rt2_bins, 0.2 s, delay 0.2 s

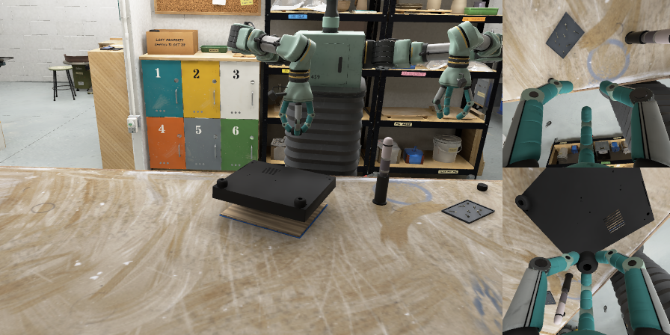R 580 -71 268, 0 1 -100, -99 -16 0, 28, tips 0 -20 146, 20 12 146, -20 11 146. L 396 400 303, 0 1 -100, 49 -87 -1, 47, tips 0 32 147, 27 -16 146, -28 -16 146. Base. Camera 1821 54 641, -91 -20 -38, -22 98 1

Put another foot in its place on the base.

0 128 130 128 128 128 128 230 128 128 128 128 128 128 128 128 128 128 130 127 128 128 128 169 128 128 128 128 128 128 128 128 128 123 162 141
